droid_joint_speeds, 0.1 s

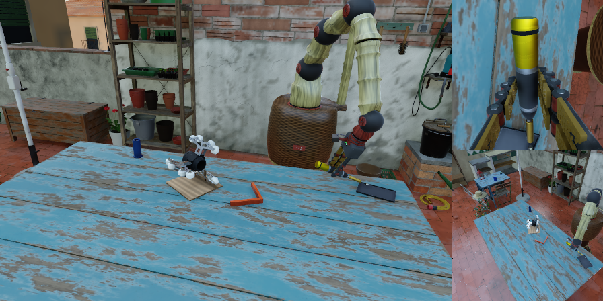R joints -25 36 23 97 -9 47 -70, 446 156 89, -31 -28 -91, -92 -16 37, 30. Torso joints 273. Base. Camera 1643 -17 664, -89 -23 -41, -25 97 2

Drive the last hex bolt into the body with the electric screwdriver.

[0.00, 0.00, 0.00, 0.00, 0.00, 0.00, 0.00, 1.00, 0.000, 0.000, 0.000, 0.00]
